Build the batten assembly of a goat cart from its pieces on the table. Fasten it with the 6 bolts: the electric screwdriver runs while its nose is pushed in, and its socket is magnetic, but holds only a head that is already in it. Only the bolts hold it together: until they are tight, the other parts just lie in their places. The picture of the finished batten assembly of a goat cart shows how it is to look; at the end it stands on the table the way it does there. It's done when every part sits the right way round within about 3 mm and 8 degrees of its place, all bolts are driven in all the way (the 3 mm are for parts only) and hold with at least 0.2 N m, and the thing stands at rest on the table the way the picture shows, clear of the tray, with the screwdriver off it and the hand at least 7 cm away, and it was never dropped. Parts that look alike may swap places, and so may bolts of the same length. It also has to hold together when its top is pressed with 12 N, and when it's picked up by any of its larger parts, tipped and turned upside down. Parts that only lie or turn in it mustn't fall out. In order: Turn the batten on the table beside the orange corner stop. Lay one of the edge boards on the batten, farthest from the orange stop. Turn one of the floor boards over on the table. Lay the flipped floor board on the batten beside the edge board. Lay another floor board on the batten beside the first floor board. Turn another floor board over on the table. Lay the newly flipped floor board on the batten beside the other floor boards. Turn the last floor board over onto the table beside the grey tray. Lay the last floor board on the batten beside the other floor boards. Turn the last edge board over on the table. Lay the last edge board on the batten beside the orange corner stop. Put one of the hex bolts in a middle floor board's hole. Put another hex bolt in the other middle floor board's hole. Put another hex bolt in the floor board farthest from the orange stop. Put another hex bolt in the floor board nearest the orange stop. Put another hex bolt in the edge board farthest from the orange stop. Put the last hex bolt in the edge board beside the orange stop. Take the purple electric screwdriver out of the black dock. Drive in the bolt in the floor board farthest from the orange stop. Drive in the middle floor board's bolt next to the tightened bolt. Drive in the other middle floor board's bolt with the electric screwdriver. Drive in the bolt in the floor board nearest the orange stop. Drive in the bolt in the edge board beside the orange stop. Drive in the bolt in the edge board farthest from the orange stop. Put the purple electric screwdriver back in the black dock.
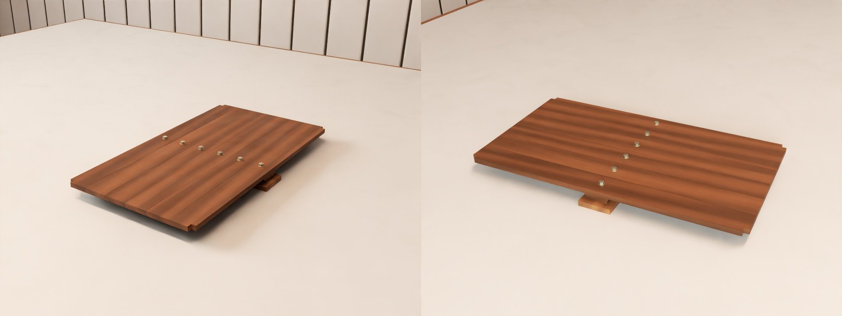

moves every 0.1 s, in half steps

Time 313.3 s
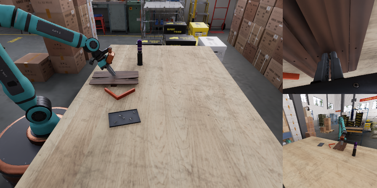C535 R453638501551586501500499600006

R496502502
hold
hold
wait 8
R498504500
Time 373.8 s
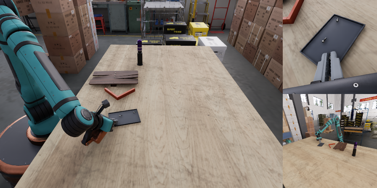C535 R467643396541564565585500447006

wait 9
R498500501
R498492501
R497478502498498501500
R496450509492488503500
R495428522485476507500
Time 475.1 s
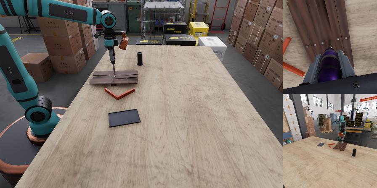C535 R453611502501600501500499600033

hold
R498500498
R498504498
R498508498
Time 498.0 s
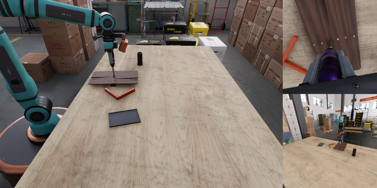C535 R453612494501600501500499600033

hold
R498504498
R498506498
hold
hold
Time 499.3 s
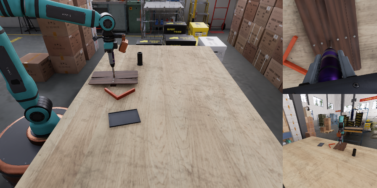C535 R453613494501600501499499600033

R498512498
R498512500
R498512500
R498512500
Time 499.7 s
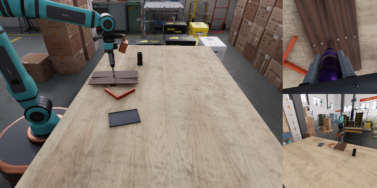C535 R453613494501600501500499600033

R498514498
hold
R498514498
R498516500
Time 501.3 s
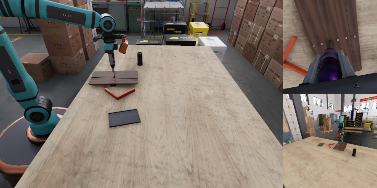C535 R453614494501600501500499600033

hold
hold
R498516500
hold
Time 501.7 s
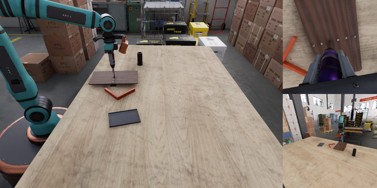C535 R453614494501600501499499600033

hold
hold
hold
hold
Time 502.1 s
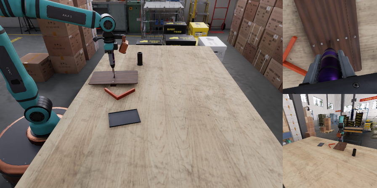C535 R453614494501600501499499600033

hold
hold
hold
hold
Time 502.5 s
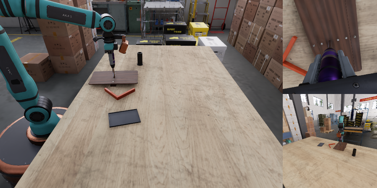C535 R453614494501600501499499600033

hold
R498508498
R498498498
R496494498
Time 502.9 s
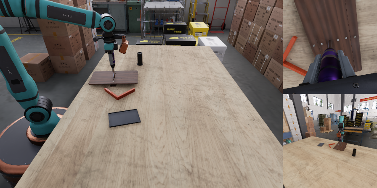C535 R453614494500600501499499600033

hold
R496500500
hold
hold
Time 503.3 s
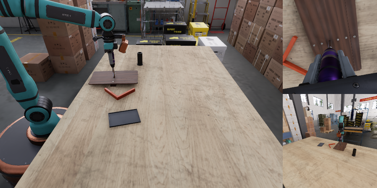C535 R453613494501600501499499600033

hold
R498502498
hold
hold
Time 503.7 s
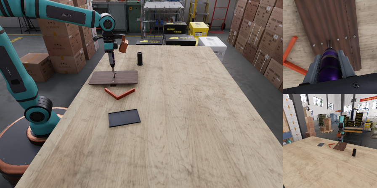C535 R453613494501600501499499600033

hold
hold
hold
hold
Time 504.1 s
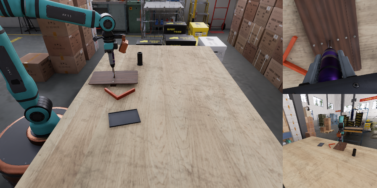C535 R453613494501600501499499600033

hold
hold
hold
hold
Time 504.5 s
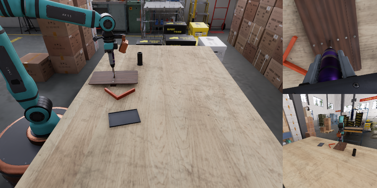C535 R453613494501600501500499600033

hold
hold
hold
hold
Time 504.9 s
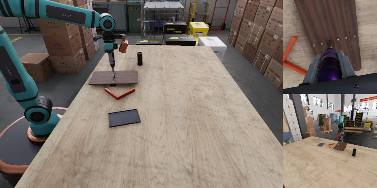C535 R453613494501600501500499600033

hold
hold
R498500500498500500500
R498498504494500500500
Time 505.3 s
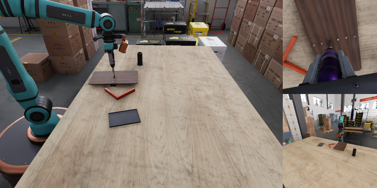C535 R453613494501600501500499600033

R498496508490500500500
R500498516482500500500
R500498522476500500500
R498498528470500500500
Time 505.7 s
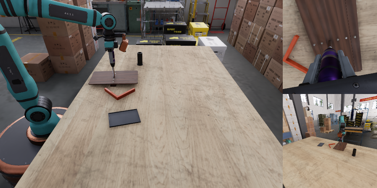C535 R453613497501600491499509600033

R496500530470500500500
R496500530470500500500
R498500530470500500500
R498502530472502500500
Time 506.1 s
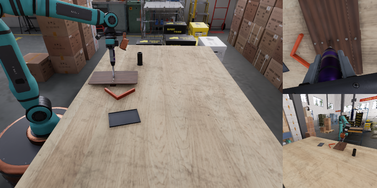C535 R453614502501596471500529596033

R498504526476500500500
R496504520482500500500
R496500514486500500500
R496496508
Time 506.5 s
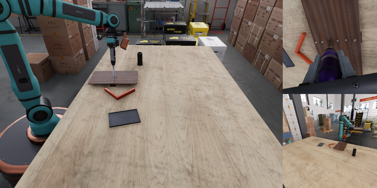C535 R452615506501591459500541591033

R498492502
R500488494502500500500
R500482486510500500500
R498472472520500500500
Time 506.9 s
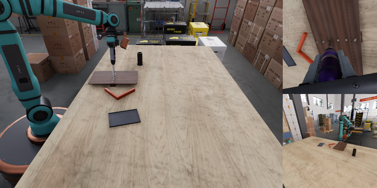C535 R452614506500591459500541591033

R496466458530500500500
R500468444538500500500
R504478436542500500500
R510484434542500500500
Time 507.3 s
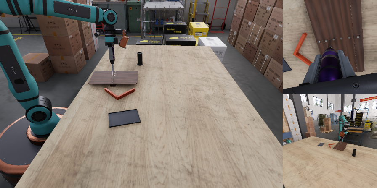C535 R453609497500598479500521598033

R510488438538500498500
R508488452530500498500
R504492466520500498500
R502494484510500500500
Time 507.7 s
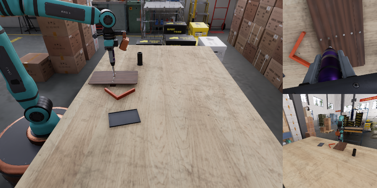C535 R455608488500600499500501600033

R500496494
hold
hold
hold
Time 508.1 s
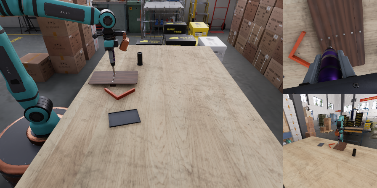C535 R455608488500600500500500600033

hold
hold
hold
hold
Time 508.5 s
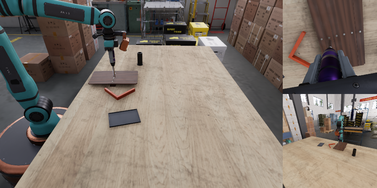C535 R455608488500600500500500600033

hold
hold
hold
hold
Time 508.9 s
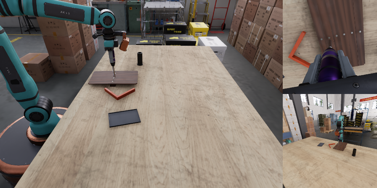C535 R455608488500600500500500600033

hold
hold
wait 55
R496498498
R490502498
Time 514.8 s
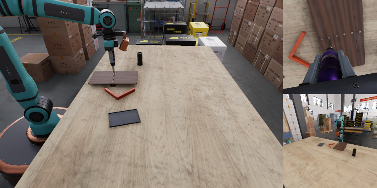C535 R455608487500600500500500600033

R486504498
R486506498
R488506498
R492508498
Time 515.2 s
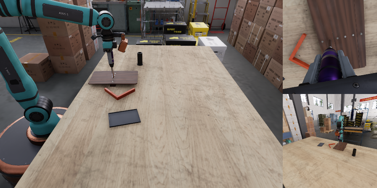C535 R453609487500600500500500600033

R494508500
R498506500
R498504502
R498502500
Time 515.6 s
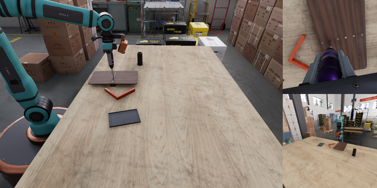C535 R452611487500600500500500600033

R498502500
R498496500
hold
hold
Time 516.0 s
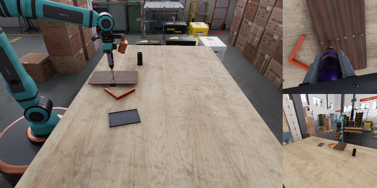C535 R452611487500600500500500600033

hold
hold
hold
hold
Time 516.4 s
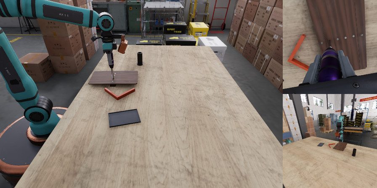C535 R452611487500600500500500600033

hold
hold
hold
R498500498
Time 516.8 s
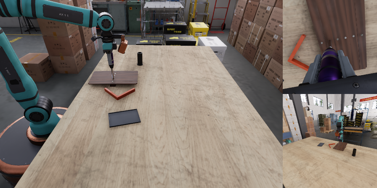C535 R452611487500600500500500600033

R498502498
R498506500
hold
hold
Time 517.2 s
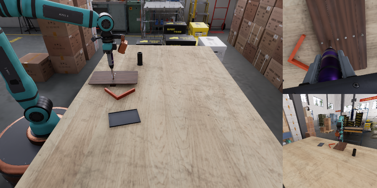C535 R452612487501600500500500600033

hold
R498504498
hold
hold
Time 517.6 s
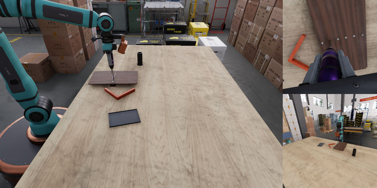C535 R452612487501600500500500600033

R498506500
hold
hold
R498502500
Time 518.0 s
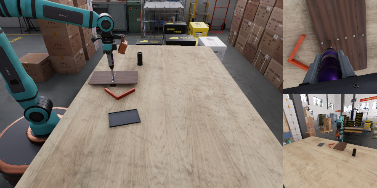C535 R452612487501600500500500600033

hold
hold
hold
hold
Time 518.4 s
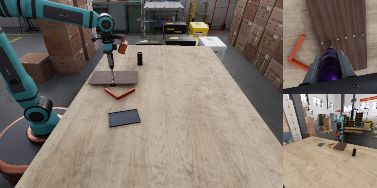C535 R452612487501600500500500600033

hold
hold
R498504500
R498506500
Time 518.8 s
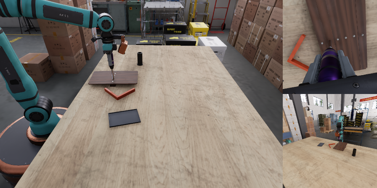C535 R452612487501600500500500600033

R498508500
hold
hold
hold
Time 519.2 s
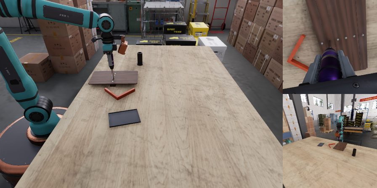C535 R452613487501600500500500600033

hold
hold
hold
hold
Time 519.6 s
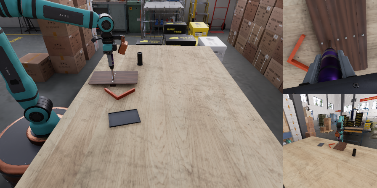C535 R452613487501600500500500600033

hold
R498508500
R498512500
R498514500
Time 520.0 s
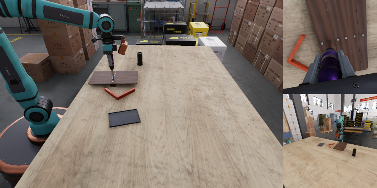C535 R452613487501600500500500600033

R498512500
R498514500
hold
R498514500
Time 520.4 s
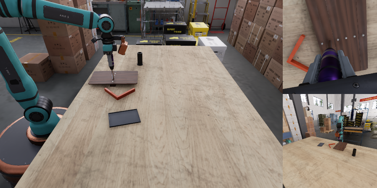C535 R452613487501600500500500600033

R498516500
hold
hold
hold
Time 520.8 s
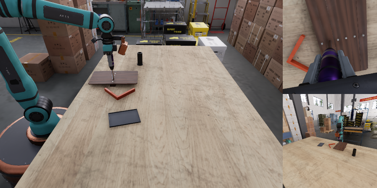C535 R452613487501600500500500600033

hold
hold
hold
hold
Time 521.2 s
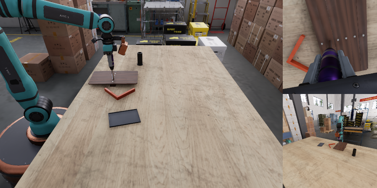C535 R452614487501600500500500600033

R496516500
hold
hold
hold
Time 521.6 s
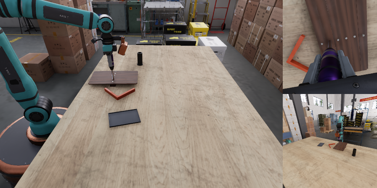C535 R452614487501600500500500600033

hold
hold
R498516500
hold
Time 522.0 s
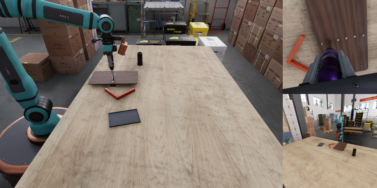C535 R452614487501600500500500600033

hold
hold
hold
hold
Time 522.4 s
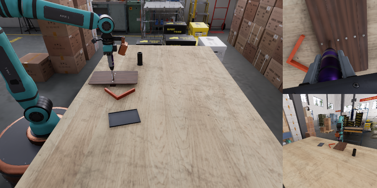C535 R452614487501600500500500600033

hold
hold
hold
hold
